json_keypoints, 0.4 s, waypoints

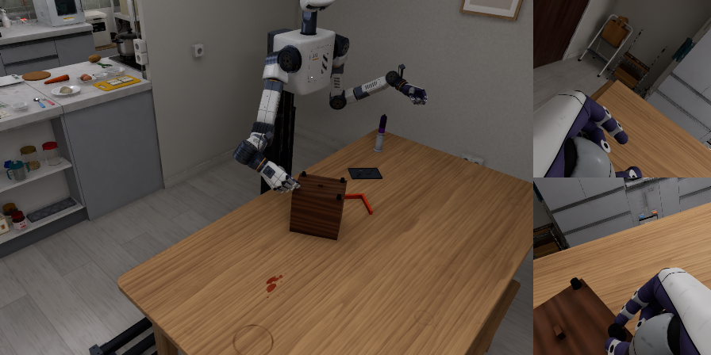R 504 -595 218, 35 71 -61, 90 -43 1, 5, tips 15 33 124, 15 61 125, 7 44 70, -10 41 62, -21 40 56. L 498 381 270, 60 -72 -35, -77 -64 0, 15, tips 15 -26 124, 15 -68 125, 6 -44 74, -10 -40 66, -21 -39 59. Base. Camera 1317 -1639 1065, -57 62 -53, 73 69 2
{"right": {"points": [462.1, -680.4, 291.5, 492.6, -589.5, 218.3, 514.8, -600.2, 218.5], "thumb": [15.1, 32.8, 124.3], "index": [15.5, 61.0, 125.2], "middle": [6.7, 43.9, 69.9], "ring": [-10.0, 41.3, 61.8], "little": [-20.9, 39.5, 56.4]}, "left": {"points": [425.4, 467.1, 311.1, 484.2, 369.3, 269.7, 511.2, 392.0, 269.6], "thumb": [14.8, -25.8, 124.2], "index": [15.4, -68.4, 125.4], "middle": [6.3, -43.6, 74.3], "ring": [-9.6, -40.5, 65.8], "little": [-20.8, -39.3, 59.4]}, "base": [0.0, 0.0, 0.000]}

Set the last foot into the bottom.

{"right": {"points": [463.1, -680.4, 284.9, 495.6, -590.5, 211.7, 513.6, -599.2, 211.8], "thumb": [15.9, 35.6, 124.2], "index": [15.8, 58.3, 124.2], "middle": [6.7, 43.9, 70.0], "ring": [-10.1, 41.4, 61.0], "little": [-20.5, 39.5, 56.5]}, "left": {"points": [425.5, 467.1, 311.0, 484.3, 369.4, 269.7, 511.2, 392.0, 269.5], "thumb": [14.9, -25.8, 124.3], "index": [15.4, -68.9, 125.5], "middle": [6.3, -43.7, 73.7], "ring": [-9.6, -40.5, 65.9], "little": [-20.7, -38.6, 58.9]}, "base": [0.0, -0.1, 0.000]}
